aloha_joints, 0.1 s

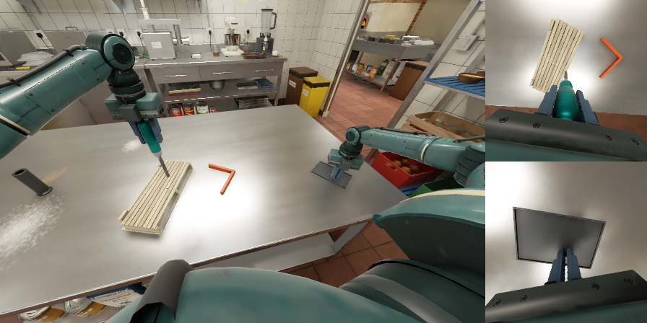R joints 65 76 -86 70 91 -69 -145, 413 -575 19, 0 0 -100, -66 -75 0, 6. L joints 92 13 -72 62 83 -106 32, 566 77 272, 1 0 -100, -27 -96 0, 35. Torso joints 359. Base. Head -21 42. Camera 108 -30 534, 69 -26 -67, -35 -93 0
[1.614, 0.223, -1.262, 1.076, 1.443, -1.858, 0.564, 0.31, 1.127, 1.322, -1.493, 1.221, 1.589, -1.203, -2.525, 0.05, 0.359, 0.000, 0.000, 0.000, -0.363, 0.733]

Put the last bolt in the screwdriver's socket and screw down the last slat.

[1.615, 0.223, -1.262, 1.076, 1.444, -1.859, 0.565, 0.00, 1.121, 1.309, -1.481, 1.193, 1.590, -1.209, -2.341, 0.00, 0.359, 0.000, 0.000, 0.000, -0.362, 0.733]
